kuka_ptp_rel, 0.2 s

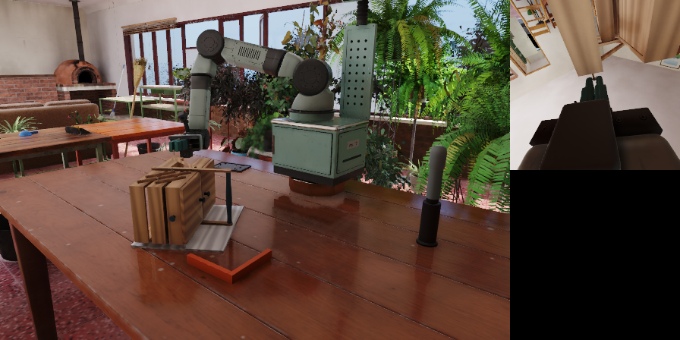R joints 65 69 19 112 86 78 3, 441 -202 949, 82 57 9, -57 82 4, 6. Camera 1039 683 1165, -70 -66 -27, -68 73 -1

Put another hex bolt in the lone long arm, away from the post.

PTP_REL {A1 -0.06, A2 0.31, A3 -0.04, A4 -0.21, A5 -0.02, A6 -0.01, A7 -0.11}
GRIP(0.2)
